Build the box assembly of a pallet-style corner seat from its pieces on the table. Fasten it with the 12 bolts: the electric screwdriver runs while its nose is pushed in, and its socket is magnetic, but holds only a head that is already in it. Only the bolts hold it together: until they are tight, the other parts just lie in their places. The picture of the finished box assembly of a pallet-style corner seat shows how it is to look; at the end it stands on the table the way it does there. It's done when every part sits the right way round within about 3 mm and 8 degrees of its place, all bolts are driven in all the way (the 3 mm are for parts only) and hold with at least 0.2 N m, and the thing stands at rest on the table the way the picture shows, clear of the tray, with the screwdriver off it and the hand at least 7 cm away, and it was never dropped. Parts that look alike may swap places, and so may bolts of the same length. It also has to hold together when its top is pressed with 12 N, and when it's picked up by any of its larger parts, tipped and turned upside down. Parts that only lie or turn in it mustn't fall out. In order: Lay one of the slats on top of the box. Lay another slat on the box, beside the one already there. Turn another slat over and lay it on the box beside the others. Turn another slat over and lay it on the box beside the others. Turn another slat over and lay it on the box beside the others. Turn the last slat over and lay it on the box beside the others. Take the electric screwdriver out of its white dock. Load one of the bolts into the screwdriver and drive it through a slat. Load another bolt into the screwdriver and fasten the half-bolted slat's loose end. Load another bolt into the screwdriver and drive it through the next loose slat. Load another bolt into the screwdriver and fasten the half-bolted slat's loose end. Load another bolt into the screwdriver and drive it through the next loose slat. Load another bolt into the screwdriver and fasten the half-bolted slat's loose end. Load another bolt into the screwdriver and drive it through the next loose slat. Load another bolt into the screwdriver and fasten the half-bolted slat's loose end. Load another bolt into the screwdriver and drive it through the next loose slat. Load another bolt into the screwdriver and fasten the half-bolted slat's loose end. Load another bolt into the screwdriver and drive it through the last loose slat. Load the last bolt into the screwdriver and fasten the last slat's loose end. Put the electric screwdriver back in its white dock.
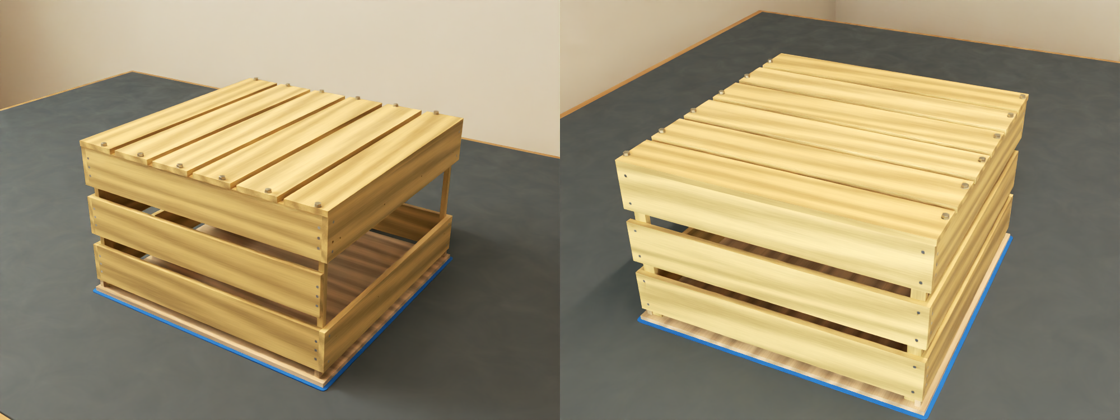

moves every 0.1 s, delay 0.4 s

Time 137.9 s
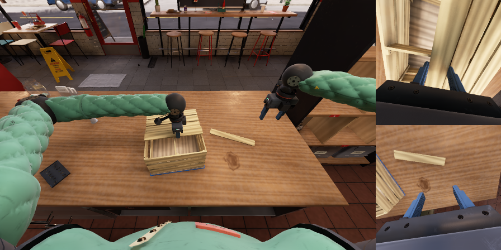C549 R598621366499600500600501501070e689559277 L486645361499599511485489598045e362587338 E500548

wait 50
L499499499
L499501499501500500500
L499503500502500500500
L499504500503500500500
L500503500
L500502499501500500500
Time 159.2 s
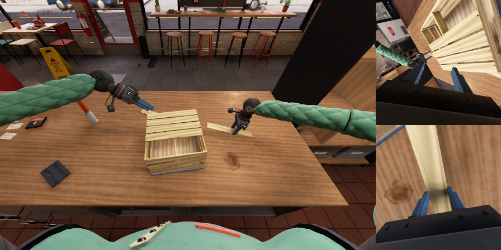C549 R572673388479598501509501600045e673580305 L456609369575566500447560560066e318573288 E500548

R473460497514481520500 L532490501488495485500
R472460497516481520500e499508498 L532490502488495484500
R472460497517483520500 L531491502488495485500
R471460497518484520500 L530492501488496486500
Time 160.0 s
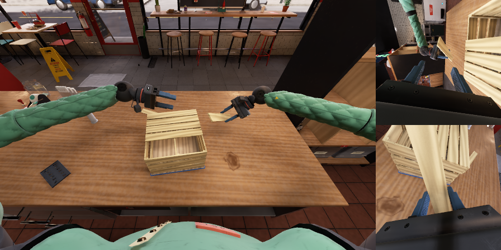C549 R548638386426568500458454578045e677581297 L486601372597525501476594522066e328589300 E500548

R469462497523492520500 L518495499495499494500e520529507
R467463497523493520500 L513496499497499496500
R465465496523494519500 L510496499498500497500
R466468497521496517500 L507497499
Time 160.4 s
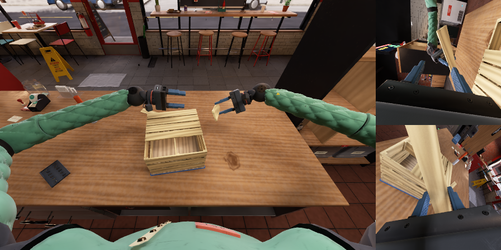C549 R536621385410543499463423552045e676589296 L497598373600508501492599506066e335600305 E500548

R469474498516498514500e469546510 L505498499
R473480498512499511500e469545508
R481487497507500506500e475534506 L501499498
R488493497503500503500 L500499498
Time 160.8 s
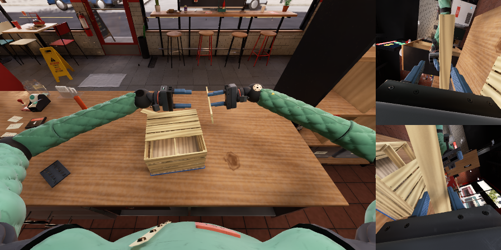C549 R522605384401516499484403519045e669603298 L504597373600501501499600500066e341608308 E500548

R495496498
hold
hold
hold
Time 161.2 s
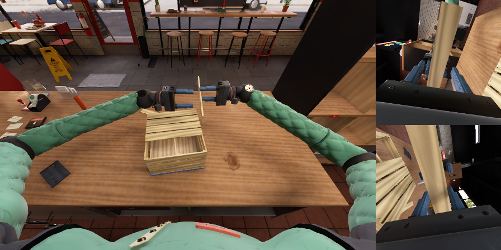C549 R512597384400501499499400500045e659619300 L506597373600501501499600500066e342609308 E500548

hold
hold
hold
hold
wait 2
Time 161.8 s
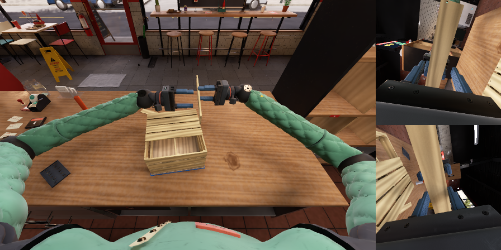C549 R510597383400500499500400500045e658621301 L506597373600501501499600500066e342609308 E500548

L501498499500500500491
L505498499
L509498498
L513498498
L514498499499499500500
L511498499
L506498498500500500500
hold
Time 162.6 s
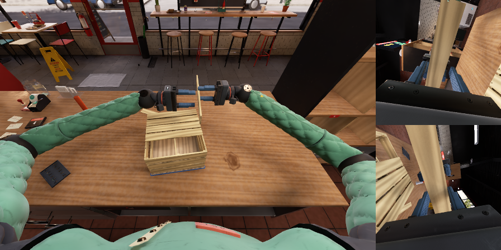C549 R511597384400500499500400500045e658621301 L508597373600501501499600500057e344609310 E500548

L500499499
L499499499500500500460
L499499499500500500460
L500498499500500500460
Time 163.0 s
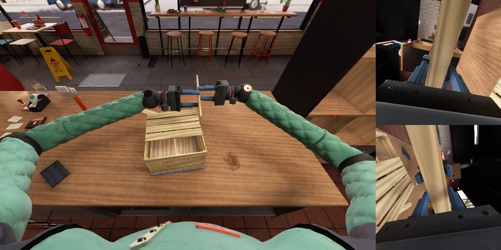C549 R510597383400500499500400500045e658621301 L512596373600501502499600499057e346609313 E500548

L500499499500500500490
L500499499500500500490
L500499499500500500490
hold
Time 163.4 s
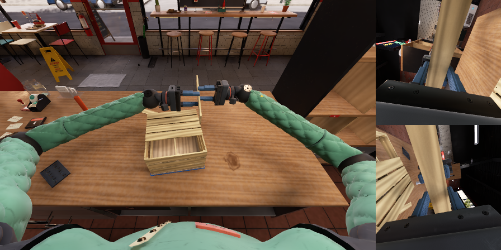C549 R510597383400500499500400500045e658621301 L512596373600501501499600499045e346609313 E500548

hold
hold
hold
hold
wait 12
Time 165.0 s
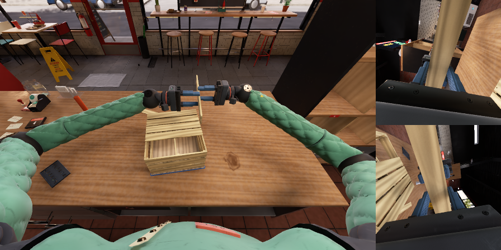C549 R510597384400500499500400500045e658621301 L512596373600500501500600499045e346609313 E500548

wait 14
R499498499500500500514
hold
hold
hold
hold
R511500499
R527500499e503512484
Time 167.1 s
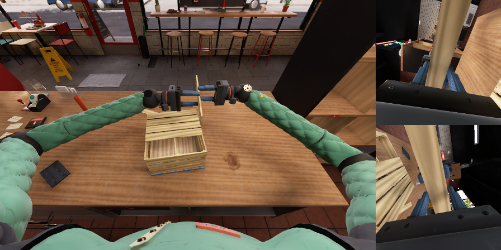C549 R510597384400500499500400500058e658621301 L512597373600501501499600499045e346609313 E500548

R538500499 L500498498
R541499499e507510478
R533497499e502510483 L499499498502500501500
R520497497 L496502496504500504500
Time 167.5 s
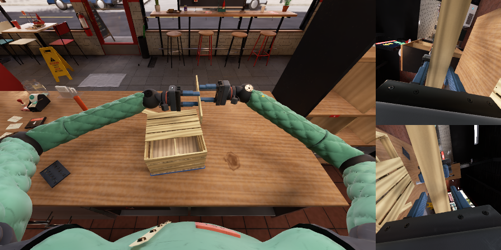C549 R514597384400500499500400500059e659621300 L512597373600501501499600499045e347609313 E500548

R515497495500500497500e504499494 L492504493508500508500
R520498493499500493500 L489508490511501512500
R529501491498500487500 L486512487515502516500
R537505489497501481511 L484515484519503520500e484444507
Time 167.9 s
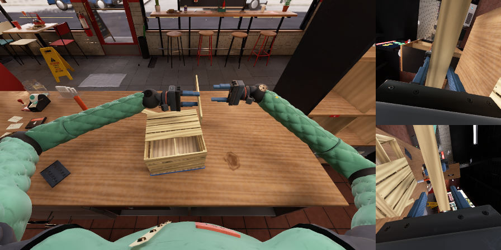C549 R529597384400500499500400500059e662624290 L512597373600502501498600501045e346608314 E500548

R540510489497501476500 L482516483520504523500
R541514488496501472500 L480517483520506524500
R540516488495502470500 L480518484519508524500
R539517489495503469500 L480519485518509523500
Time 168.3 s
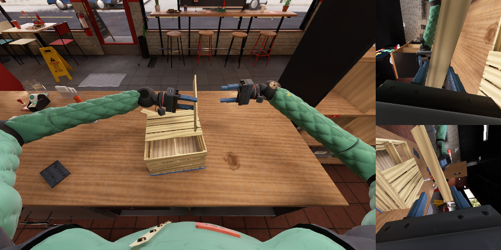C549 R539597381401514499486401502059e670617285 L508602368598521502479596519045e340594314 E500548

R540517489496503470500 L481519485517510523500
R541516489496503470500 L481519486516511523500e506477510
R542516488496503469500 L481520485516513524500
R542515489497504469500 L481520485514514524500
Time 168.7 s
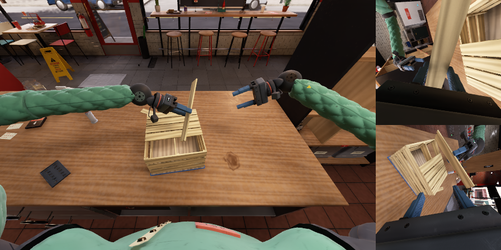C549 R557604377415552500448415509070e681595280 L500610362585552504453574548045e334571316 E500548

R543516489498504469500 L481520486513515524500
R543515489498505469500e500490505 L482520487512516524500
R538512490498504473500 L484521487510517524500
R533510491499504476500 L484522488509518525500
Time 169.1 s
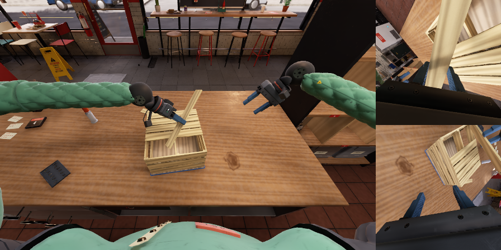C549 R575612373445583500418446516070e686583277 L492619356564576506444542571045e335561318 E500548

R524509493499503481500 L484524489507518524500e529485528
R516505495500502487500e497503508 L486523491506517523500
R508502496500500493500 L488523492504515521500e532491527
Re498510507 L491523492502513517500
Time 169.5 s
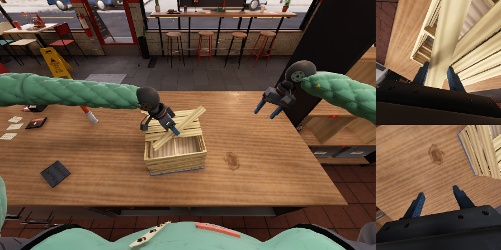C549 R593619369483599500404484523070e687577276 L484629351536593508454510588045e341555325 E500548

L494516495501509512500
L495514496500505507500
L496512496500503503500
L498506498
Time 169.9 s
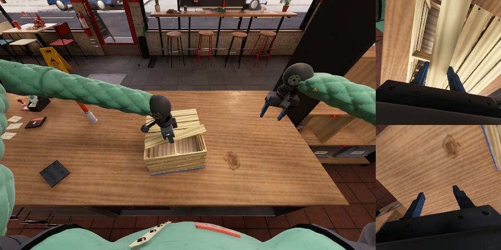C549 R599620367500600500403500525070e687575276 L478638348507599511477491597045e353548336 E500548

L499502499500500500500
hold
hold
hold
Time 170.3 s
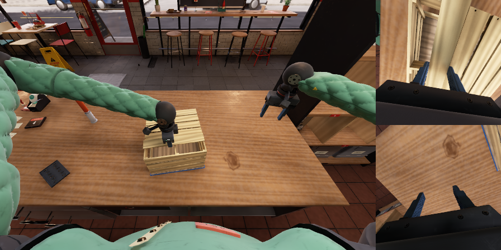C549 R599620367500600500403500525070e687576276 L477644347499599511485489598045e358549340 E500548

hold
hold
hold
hold
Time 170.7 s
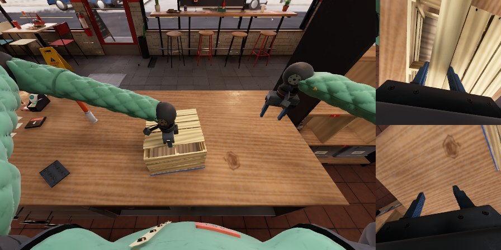C549 R599620367500600500403500525070e687576276 L477645347498599511485489598045e359549341 E500548

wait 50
L500500499501500501500
L501502499
L501503499501500501500
L500503499501499501500
L500502499501499501500
hold
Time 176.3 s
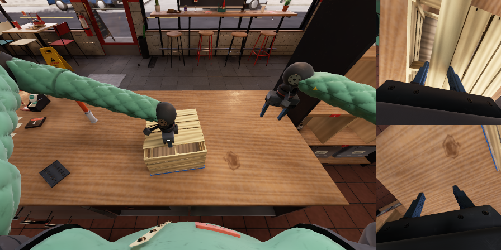C549 R599620367500600500403500525070e687576276 L477645347498599511485488598045e359549341 E500548

hold
hold
hold
hold
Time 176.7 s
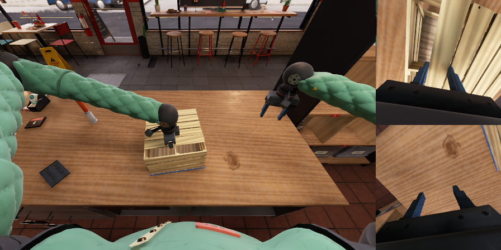C549 R599620367500600500403500525070e687576276 L478646347496599513484487598045e361550343 E500548

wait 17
L498500499500501500500
hold
hold
hold
hold
hold
hold
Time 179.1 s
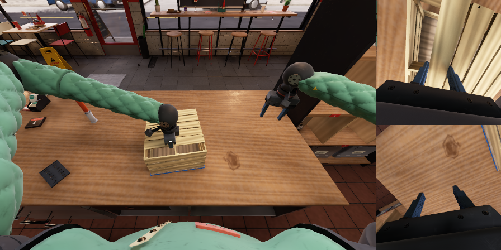C549 R599620367500600500403500525070e687576277 L477646347496599512485487598045e361550342 E500548

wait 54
L498499499501500500515
L498499499501500500508
hold
hold
L500498499
L500496499
L499492499
L499487499
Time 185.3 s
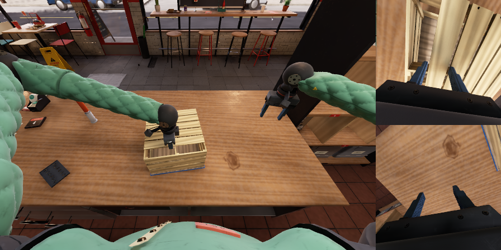C549 R599620367500600500403500525070e687576277 L477646347496599513485487598053e361550342 E500548

L499485501
L498486503
L495486508500497500500
L492483517500492499500
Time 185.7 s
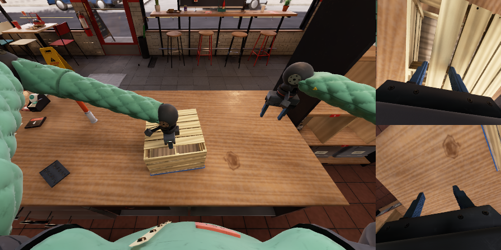C549 R599620367500600500403500525070e687576276 L477645347496599513485487598053e361549342 E500548

L489481527500486498500e491490493
L487481535500480497500
L484483542500475497517
L483489544499471496500
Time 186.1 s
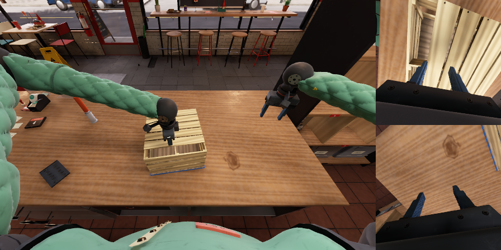C549 R599620367500600500403500525070e687576277 L477639349496599513483486598053e359546341 E500548

L483493545499469496500e496502497
Re497507505 L482497546500469497500
L482500547500468497500
L483504545500469497500
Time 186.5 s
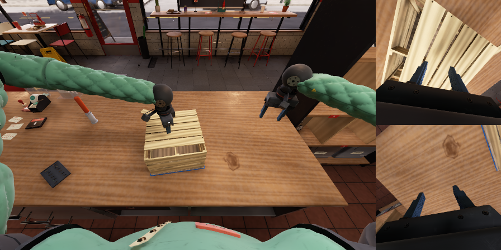C549 R599622367500600500403500525070e687576276 L472633363496599512456488589054e354544337 E500548

L483506546500468497500e506509506
L483508544500469497500
L483511544500469497500
L484514544500469498500e513514511
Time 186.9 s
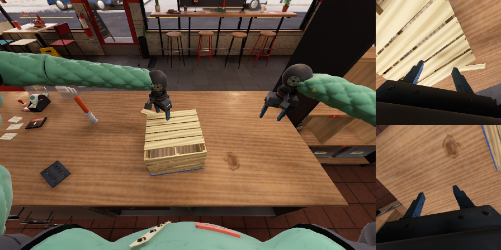C549 R599622367500600500403500525070e687577276 L465632383497600508420492560070e352545335 E500548

Re498507507 L484517543500469498500
L484520542500468498500e517516513
L484526540500468498500
L486525538500468498500
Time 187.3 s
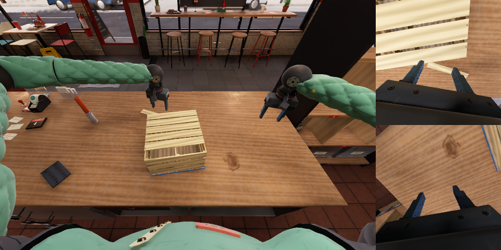C549 R599622367500600500403500525070e687577276 L458637404497600506401496517070e353550336 E500548

L487532532500469498500e522523515
L488535530500469499500
L489537527500469499500
L492541521499470499500e525529513
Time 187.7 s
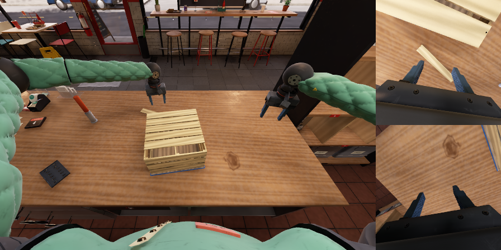C549 R599621367500600500403500525070e687576276 L451644422498600504405499470070e358554340 E500548

L494540516499473499500
L496538511500477500500
L496535506500482500500
L498527503500488500500e517519507
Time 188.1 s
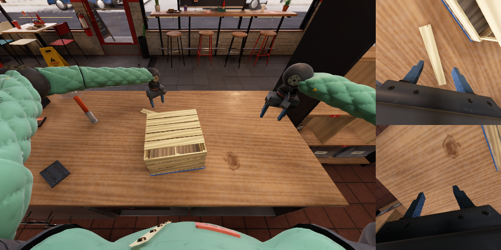C549 R599621367500600500403500525070e687576276 L446659436499600501429500429070e365564345 E500548

Re497505507 L498518502501493500500
L500510500501497500500
L499504499
L499503498
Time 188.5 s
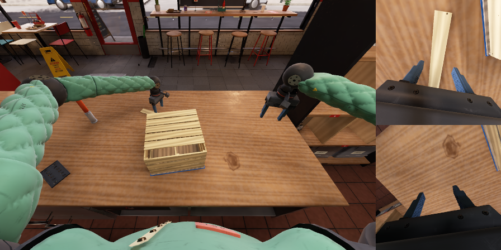C549 R599621367500600500403500525070e687576275 L444674442499600499455499411070e372574347 E500548

hold
hold
hold
hold
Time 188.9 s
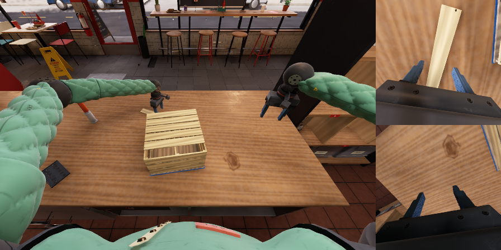C549 R599621367500600500403500525070e687575275 L443682443499600499464499407070e374575348 E500548

hold
hold
L499498499500499500500
hold
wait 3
